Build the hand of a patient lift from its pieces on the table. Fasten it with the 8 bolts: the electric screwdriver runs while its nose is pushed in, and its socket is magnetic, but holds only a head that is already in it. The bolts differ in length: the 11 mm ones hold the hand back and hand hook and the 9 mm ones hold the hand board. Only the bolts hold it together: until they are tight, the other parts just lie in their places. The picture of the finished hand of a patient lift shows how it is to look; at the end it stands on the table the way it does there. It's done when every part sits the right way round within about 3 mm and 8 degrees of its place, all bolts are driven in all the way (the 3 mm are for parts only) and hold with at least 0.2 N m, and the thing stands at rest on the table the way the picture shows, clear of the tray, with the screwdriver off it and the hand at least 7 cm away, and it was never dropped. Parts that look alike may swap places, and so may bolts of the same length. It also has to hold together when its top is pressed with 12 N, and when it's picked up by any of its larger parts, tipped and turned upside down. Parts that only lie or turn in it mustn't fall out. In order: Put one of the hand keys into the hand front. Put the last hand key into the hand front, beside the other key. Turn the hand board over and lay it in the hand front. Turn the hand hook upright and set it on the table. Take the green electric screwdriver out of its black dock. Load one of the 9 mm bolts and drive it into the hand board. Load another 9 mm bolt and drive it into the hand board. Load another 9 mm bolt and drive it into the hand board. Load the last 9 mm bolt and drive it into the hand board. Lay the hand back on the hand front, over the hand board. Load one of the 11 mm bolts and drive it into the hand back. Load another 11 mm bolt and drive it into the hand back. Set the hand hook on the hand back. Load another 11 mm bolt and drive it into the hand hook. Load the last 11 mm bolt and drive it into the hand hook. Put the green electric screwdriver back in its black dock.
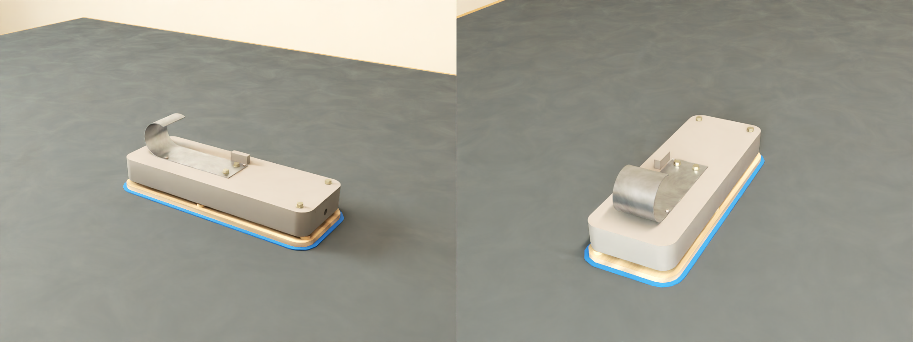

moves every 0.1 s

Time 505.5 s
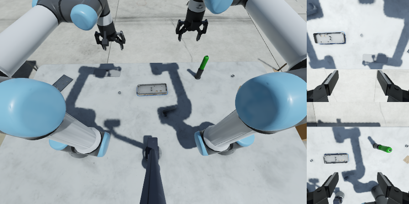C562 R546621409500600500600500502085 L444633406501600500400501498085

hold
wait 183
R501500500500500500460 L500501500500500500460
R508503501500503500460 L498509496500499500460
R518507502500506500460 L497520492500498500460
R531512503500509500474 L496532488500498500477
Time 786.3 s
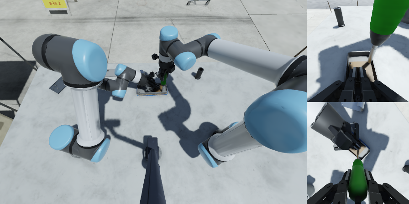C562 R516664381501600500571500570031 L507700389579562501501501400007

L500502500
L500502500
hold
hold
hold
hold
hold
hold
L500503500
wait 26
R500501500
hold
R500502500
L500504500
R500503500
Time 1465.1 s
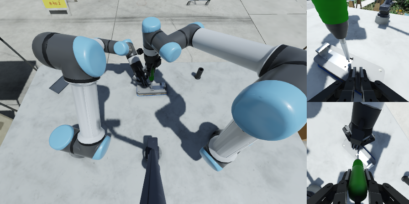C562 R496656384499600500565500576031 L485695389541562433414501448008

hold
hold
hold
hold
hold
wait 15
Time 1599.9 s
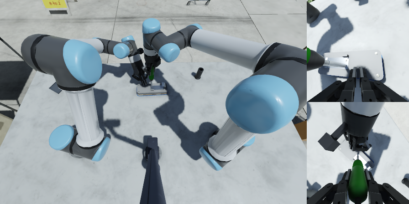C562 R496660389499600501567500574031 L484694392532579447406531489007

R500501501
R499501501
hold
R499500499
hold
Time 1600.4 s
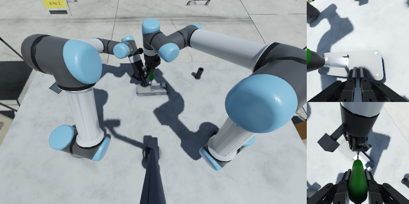C562 R496660389499600501567499574031 L484694392532579447406531489007

R500500498
hold
R501501499
R501500500
hold
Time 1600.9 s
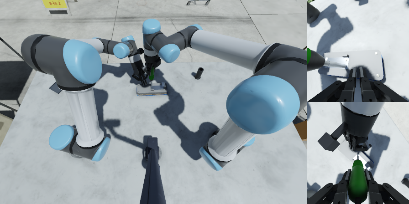C562 R496660388499600502567500574031 L484694392532579447406531489007

R501500501
R500500501
hold
R499501499
hold
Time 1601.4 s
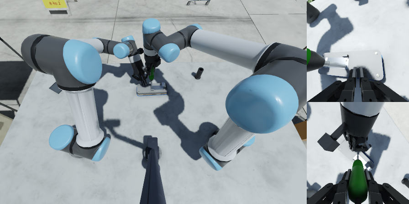C562 R496660389499600501567500574031 L484694392532579447406531489007

hold
hold
hold
hold
R500500500
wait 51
R500501500
hold
R500502500
hold
R500503500
R500504500
hold
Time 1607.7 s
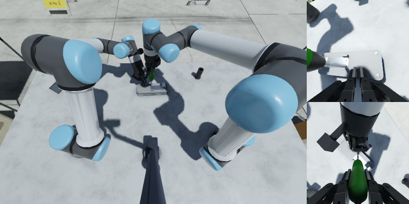C562 R496661389499600501567500574031 L484694392532579447406531489007

hold
R500502499
hold
R501503499
R501504500
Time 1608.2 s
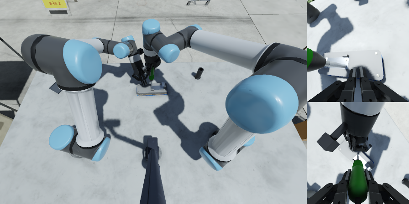C562 R496661389499600502567499574031 L484694392532579447406531489007

hold
R500503500
hold
hold
hold
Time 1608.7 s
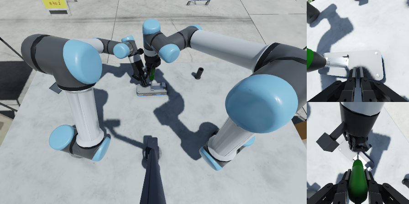C562 R496661389499600501567500574031 L484694392532579447406531489007

hold
R500503500
hold
hold
hold
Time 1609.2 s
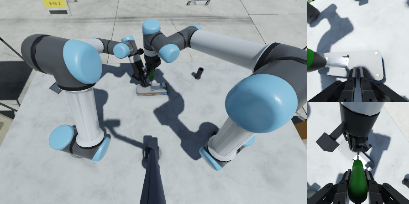C562 R496661389499600501567500574031 L484694392532579447406531489007

hold
R500503500
hold
R500503499
hold
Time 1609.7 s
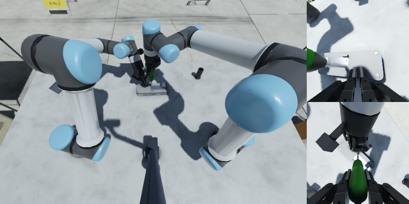C562 R496661389499600501567500574031 L484694392532579447406531489007

hold
R500503500
hold
R500503500
hold
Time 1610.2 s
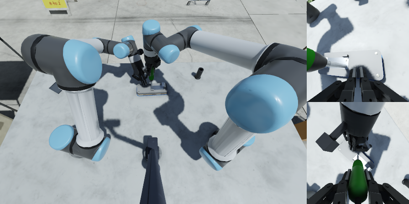C562 R496661389499600502567499574031 L484694392532579447406531489007

R501503500
hold
hold
R500503500
hold
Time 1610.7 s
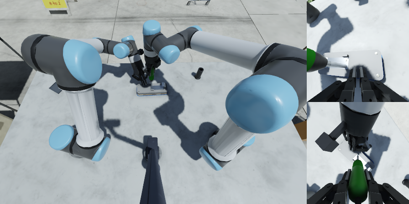C562 R496662389499600502567500574031 L484694392532579447406531489007

hold
hold
R500503499
hold
R500504499
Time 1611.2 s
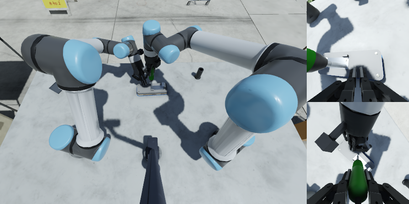C562 R496662389499600502567500574031 L484694392532579447406531489007

hold
hold
hold
hold
hold
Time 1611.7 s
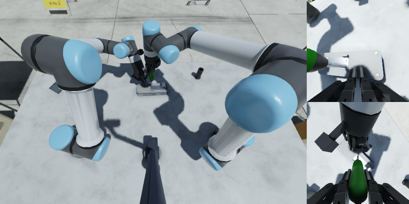C562 R496662389499600502566499575031 L484694392532579447406531489007

R500504499
hold
R500504499499500500500
R501504499
hold
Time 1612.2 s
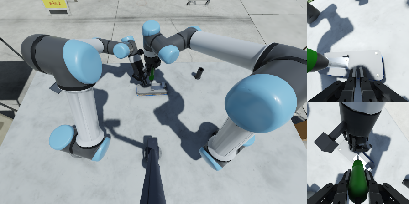C562 R496662389499600502567499575031 L484694392532579447406531489007

R501505499
R500505499
R500505499
R500505499
R501506499
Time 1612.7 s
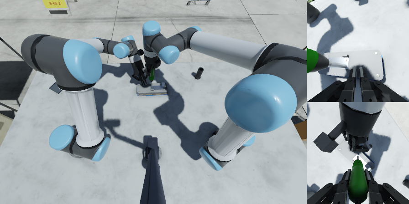C562 R496662389499600502567500575031 L484694392532579447406531489007

hold
R500499500500500500500
hold
hold
hold
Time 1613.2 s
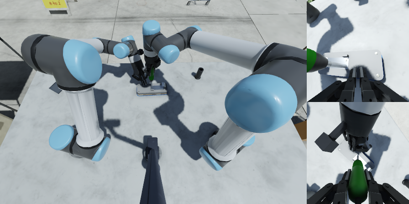C562 R496662389499600502567500575031 L484694392532579447406531489007

hold
hold
hold
hold
hold
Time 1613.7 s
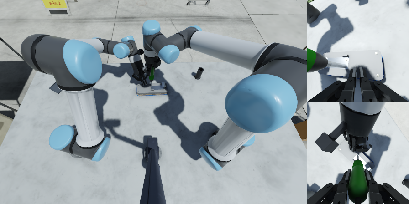C562 R496662389499600502567500575031 L484694392532579447406531489007

hold
hold
hold
hold
hold
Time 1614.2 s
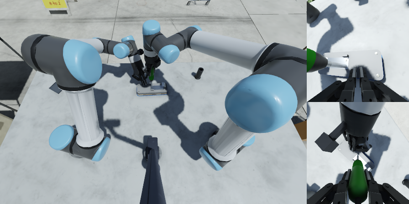C562 R496662389499600502567500575031 L484694392532579447406531489007

hold
hold
hold
hold
hold
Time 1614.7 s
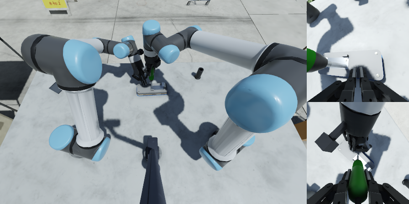C562 R496662389499600502567500575031 L484694392532579447406531489007

hold
hold
hold
hold
hold
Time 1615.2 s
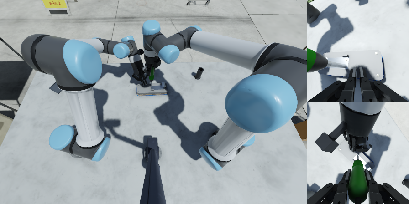C562 R496662389499600502567500575031 L484694392532579447406531489007

hold
hold
hold
hold
hold
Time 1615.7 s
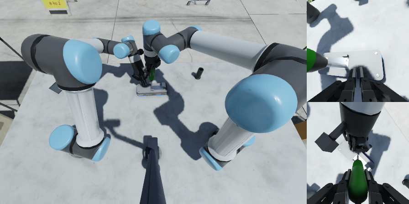C562 R496662389499600502567500575031 L484694392532579447406531489007

hold
hold
hold
hold
hold
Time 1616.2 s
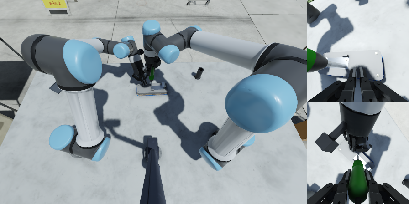C562 R496662389499600502567500575031 L484694392532579447406531489007

hold
hold
hold
hold
hold
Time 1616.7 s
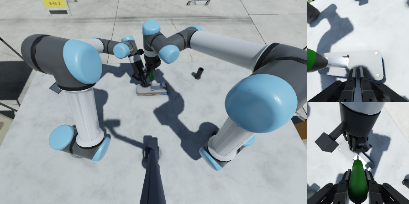C562 R496662389499600502567500575031 L484694392532579447406531489007

hold
hold
hold
hold
hold
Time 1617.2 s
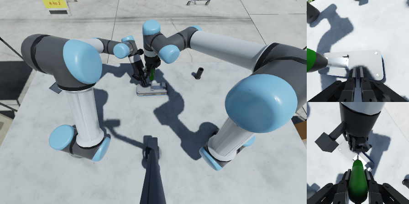C562 R496662389499600502567500575031 L484694392532579447406531489007

hold
hold
hold
hold
hold
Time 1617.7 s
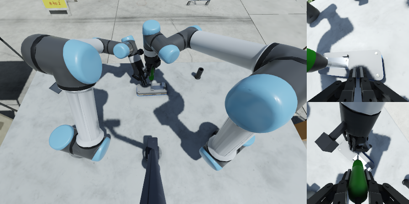C562 R496662389499600502567500575031 L484694392532579447406531489007

hold
hold
hold
hold
hold
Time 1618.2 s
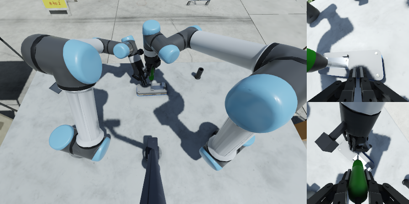C562 R496662389499600502567500575031 L484694392532579447406531489007

hold
hold
hold
hold
hold
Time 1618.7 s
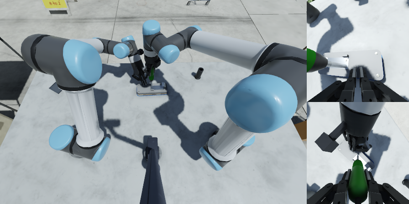C562 R496662389499600502567500575031 L484694392532579447406531489007

hold
hold
hold
hold
hold
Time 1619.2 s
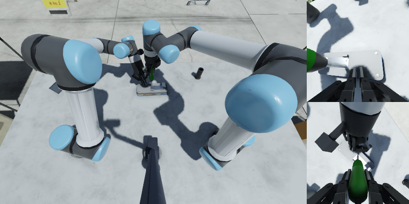C562 R496662389499600502567500575031 L484694392532579447406531489007

hold
hold
hold
hold
hold
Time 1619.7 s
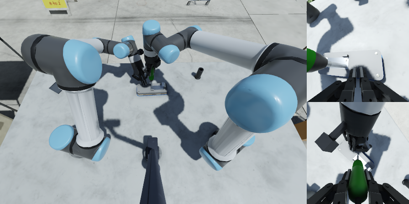C562 R496662389499600502567500575031 L484694392532579447406531489007

hold
hold
hold
hold
hold
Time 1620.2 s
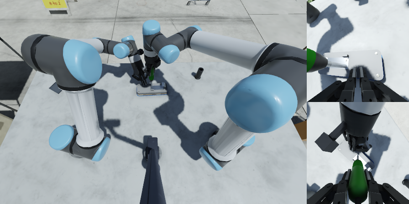C562 R496662389499600502567500575031 L484694392532579447406531489007

hold
R501502499499500500500 L500502500
R501501499 L500505500
L500506499
R500501499 L500505499
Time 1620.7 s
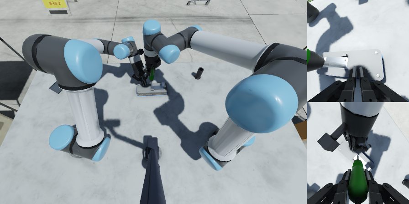C562 R496662389498600502567500575031 L484696392532579447406531489007

R500500499 L500504500
R500498499
R500494499
R500488499
R500487500 L501498500
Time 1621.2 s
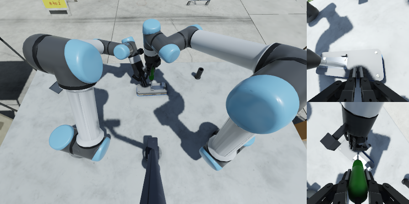C562 R496660388499600501567500575031 L484696392532579447406531489007

R500493501 L502490500
R499493501 L501479500
R499485500 L500470501
R499475500 L493470499503502500500
R499468500 L481474495508506500500
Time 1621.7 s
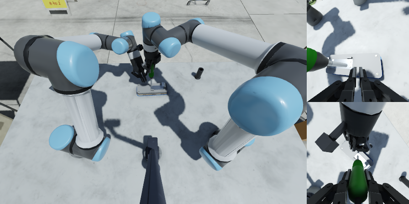C562 R496652388499600501567500575031 L483685392531580448405531491007

R507471502500502500500 L470481490513509501500
R519479506500505500500 L462487486517511502500
R532488511500508500500 L456491484518512503540
R541493515500510500500 L454492484519512504540
R547495517500511500500 L453493484519512506540
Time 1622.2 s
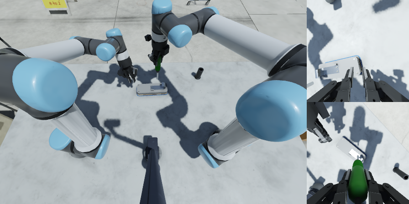C562 R508643393498600501574501567031 L462678385521593470406527519037

R548495517500511499500 L453493484517512508524
R549495516501511499500 L454492485516512509500
R549495515501511499500 L457491486515510509500
R549495514500511499500 L465492489513508508500
R549496513500510500500 L476495492509506507500
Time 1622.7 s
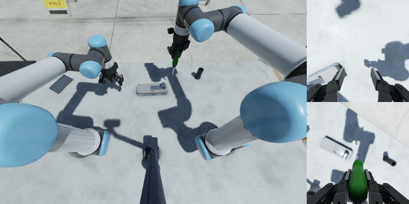C562 R535640401499600502587500550031 L439674377505600496409506541061

R549496514500510500500 L485497495505503505500
R548497515500511499500 L494499498
R549497516500511499500
R548499516500511499500 L500500500
R548500517500511499500
